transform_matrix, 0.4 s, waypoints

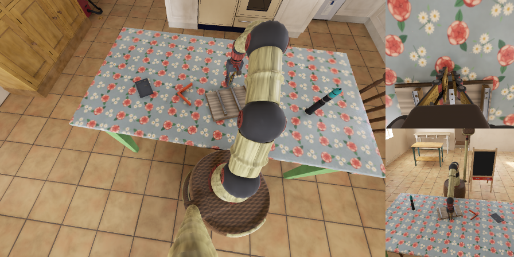R 639 -297 798, 1 0 -100, -10 -99 0, 11. Base. Camera 35 169 1623, 38 -13 -92, -31 -95 0
matrix: 0.995 -0.103 0.006 0.639 -0.103 -0.995 0.000 -0.297 0.006 -0.001 -1.000 0.798; gripper: 0.011
base: 0.000 0.000 0.000

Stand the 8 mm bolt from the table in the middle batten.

matrix: 0.994 -0.111 0.002 0.640 -0.111 -0.994 -0.007 -0.297 0.003 0.007 -1.000 0.777
